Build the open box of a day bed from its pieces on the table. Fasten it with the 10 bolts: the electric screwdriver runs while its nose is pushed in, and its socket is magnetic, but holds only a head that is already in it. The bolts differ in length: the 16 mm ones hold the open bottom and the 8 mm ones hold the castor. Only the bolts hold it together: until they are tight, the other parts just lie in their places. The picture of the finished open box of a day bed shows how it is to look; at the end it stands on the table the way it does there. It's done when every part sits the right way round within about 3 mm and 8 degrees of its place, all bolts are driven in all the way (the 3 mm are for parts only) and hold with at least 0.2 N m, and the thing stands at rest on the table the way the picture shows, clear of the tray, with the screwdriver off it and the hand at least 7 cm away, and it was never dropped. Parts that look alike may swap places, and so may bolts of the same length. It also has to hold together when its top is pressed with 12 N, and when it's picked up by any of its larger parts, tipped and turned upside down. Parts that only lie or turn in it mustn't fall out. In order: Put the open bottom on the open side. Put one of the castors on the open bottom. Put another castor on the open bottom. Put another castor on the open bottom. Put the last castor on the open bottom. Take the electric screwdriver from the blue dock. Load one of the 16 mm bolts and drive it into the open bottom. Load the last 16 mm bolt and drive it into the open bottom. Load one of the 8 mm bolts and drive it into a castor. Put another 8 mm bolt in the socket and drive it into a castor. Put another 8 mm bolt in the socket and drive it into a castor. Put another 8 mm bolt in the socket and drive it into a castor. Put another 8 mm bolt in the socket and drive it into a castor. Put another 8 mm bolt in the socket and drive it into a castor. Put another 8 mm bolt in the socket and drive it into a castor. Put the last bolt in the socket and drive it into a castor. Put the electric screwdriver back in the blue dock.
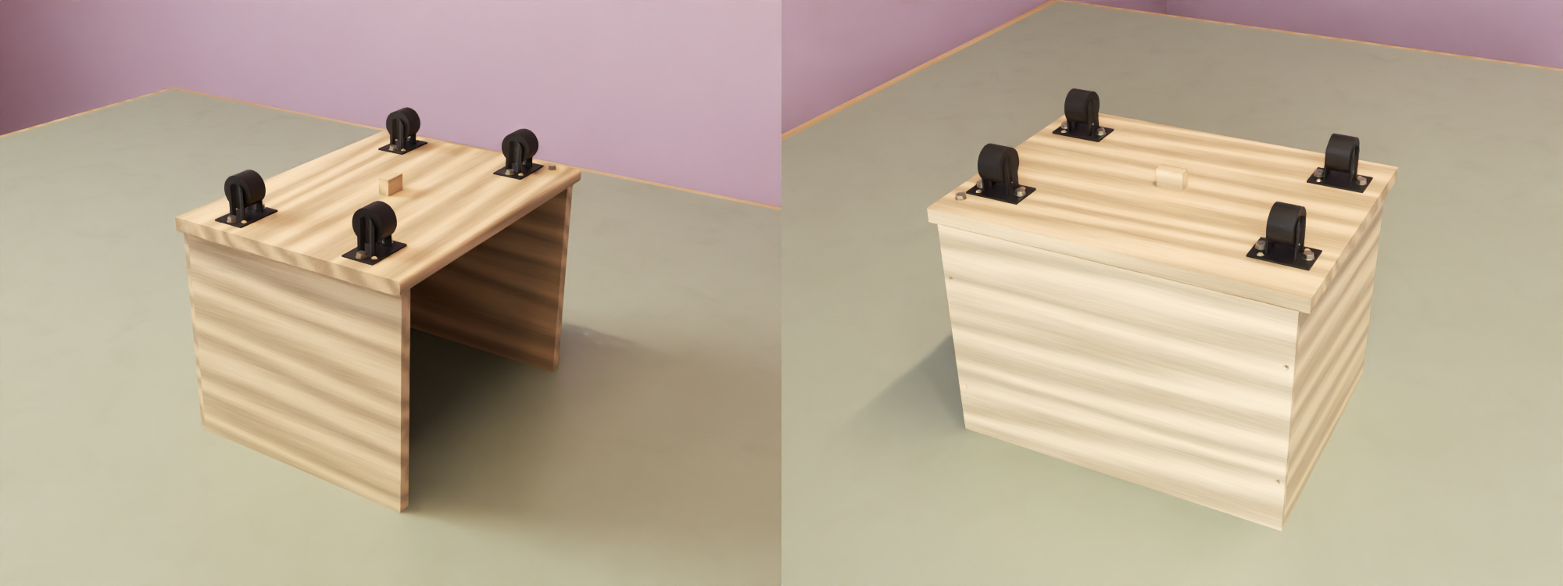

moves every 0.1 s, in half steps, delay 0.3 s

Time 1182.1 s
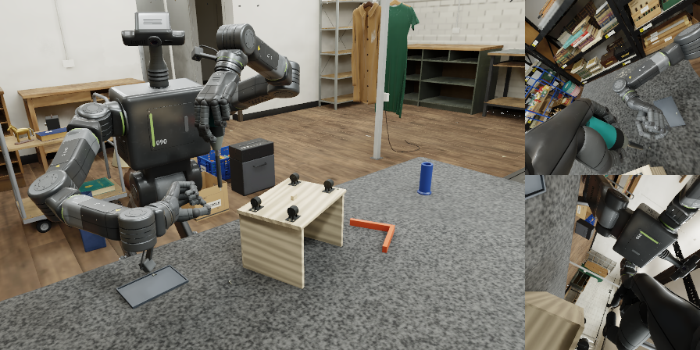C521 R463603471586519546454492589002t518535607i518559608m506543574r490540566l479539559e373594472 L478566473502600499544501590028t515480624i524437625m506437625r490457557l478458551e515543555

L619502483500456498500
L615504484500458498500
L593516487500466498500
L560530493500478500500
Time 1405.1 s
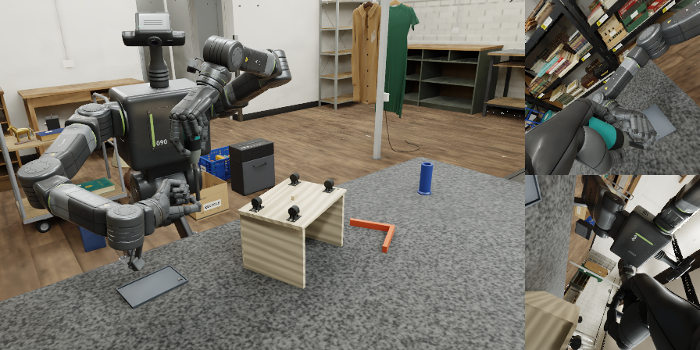C521 R459599468587519546454493589000t519540607i519552608m507545563r490543556l478542551e370584469 L463573468501600497571501570028t515480624i524437625m507437625r489457556l478458551e506534552

L501496504500482500500
L501498504500504500500
L501498504500514500500
hold
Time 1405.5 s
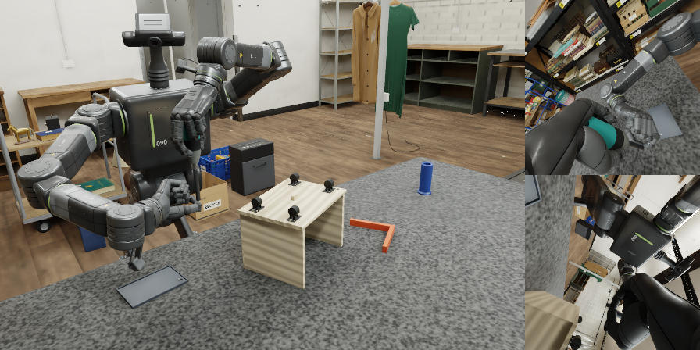C521 R459598468587519546454493589000t519540607i519552608m507545563r490543556l478542551e370584469 L463573469502600498554501584028t515480624i524437625m507437625r489457556l478458551e506529555

hold
hold
hold
Ri503486489 Lt502475493
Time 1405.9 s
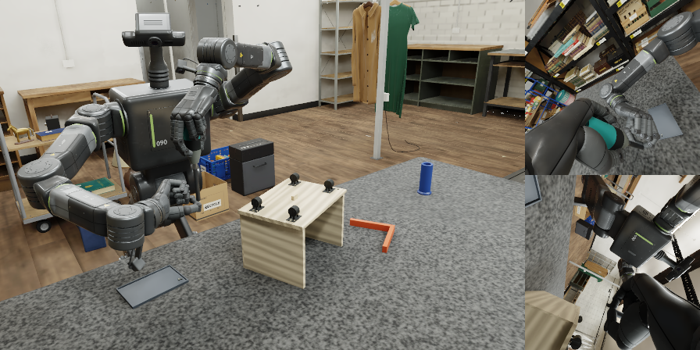C521 R459599467587519546455493589000t519540607i519552608m507545563r490543556l478542551e370584469 L463573469502600498556501583028t515480624i524437625m507437625r489457556l478458551e506530555

Rt500513492 L501496504
L501494504
L499492504
hold
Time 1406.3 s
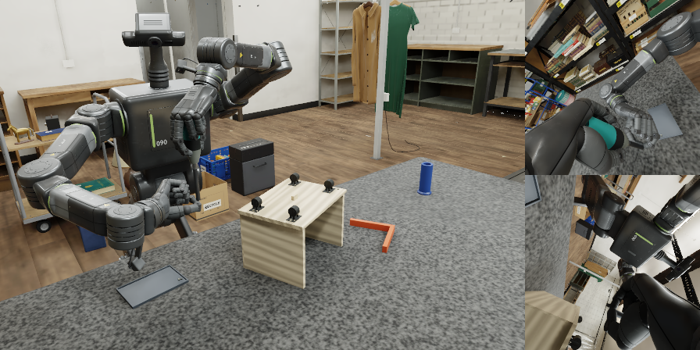C521 R459599468587519546455493589000t519540607i519552608m507545563r490543556l478542551e370584469 L463573469502600498556501583028t515480624i524437625m507437625r489457556l478458551e506530555

hold
hold
hold
hold
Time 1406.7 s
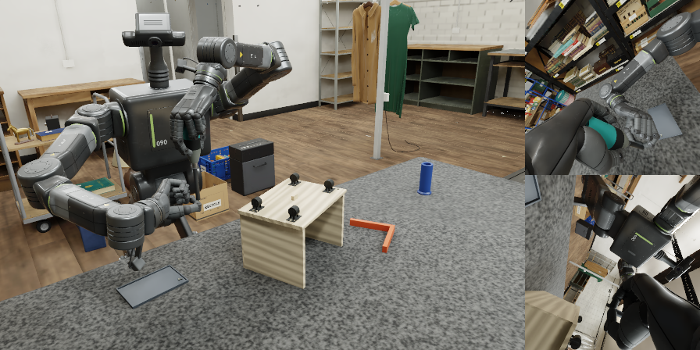C521 R459598468587519546455493589000t519540607i519552608m507545563r490543556l478542551e370584469 L463572470502600498556501583028t516480624i524437625m507437625r489457556l478458551e506530555

hold
L500494502
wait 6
L501494504
hold
L499492504
hold
hold
hold
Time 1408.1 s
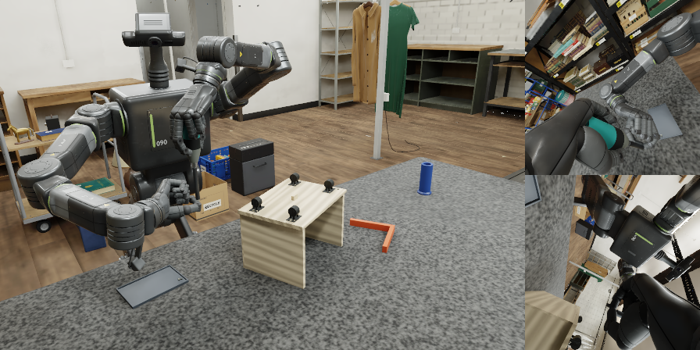C521 R459598467587519546454493589000t519540607i519552608m507545563r490543556l478542551e370584469 L463572469502600498556501583028t516480624i524437625m507437625r489457556l478458551e506530555

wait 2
L501498504
L501500504
Rt499513492 L500500502500490500500
L500498502500476500500e492478508
L500494502498466500500
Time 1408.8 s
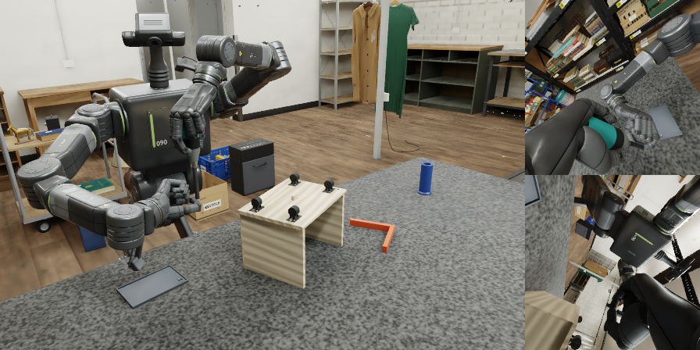C521 R459598467587519546454493589000t519540607i519552608m507545563r490543556l478542551e370584469 L463572469502600498556501583028t516480624i524437625m507437625r489457556l478458551e505530555

L501494504498464500500
L503496503500462500500
L502496502500462500500e474466510
L502496502500462498500
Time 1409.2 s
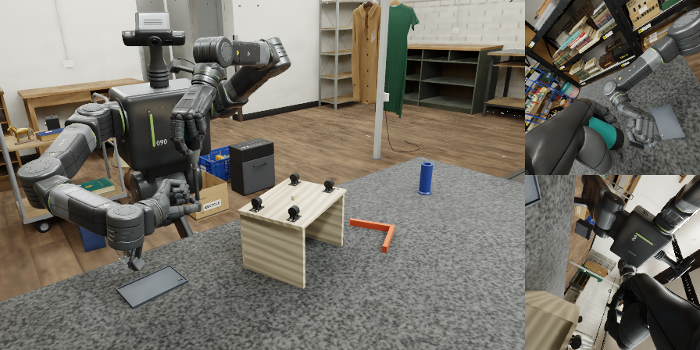C521 R459598467587519546454493589000t518540607i519552608m507545563r490543556l478542551e370583469 L463572470502600498545501589028t516480624i524437625m507437625r489457556l478458551e505526556

L500494502500462498500
L501494504500462500500
L503494503500464500500
hold
